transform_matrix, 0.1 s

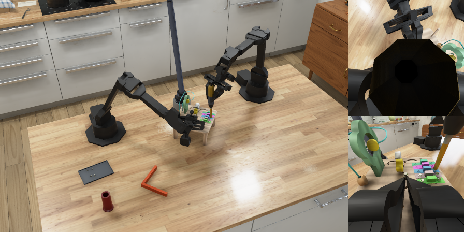R 269 -43 123, -67 61 -41, 67 74 0, 2. L 284 35 232, 13 -42 -90, -94 -34 2, 28. Camera 1589 -671 1310, -73 28 -63, 37 93 -1
right matrix: -0.302 0.673 -0.675 0.269 0.277 0.739 0.614 -0.043 0.912 -0.001 -0.410 0.123; gripper: 0.002
left matrix: 0.313 -0.940 0.134 0.284 -0.840 -0.340 -0.422 0.035 0.442 0.019 -0.897 0.232; gripper: 0.028

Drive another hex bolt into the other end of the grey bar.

right matrix: -0.302 0.673 -0.675 0.268 0.277 0.739 0.614 -0.042 0.912 -0.001 -0.410 0.118; gripper: 0.000
left matrix: 0.313 -0.940 0.134 0.284 -0.841 -0.340 -0.421 0.035 0.441 0.019 -0.897 0.232; gripper: 0.023
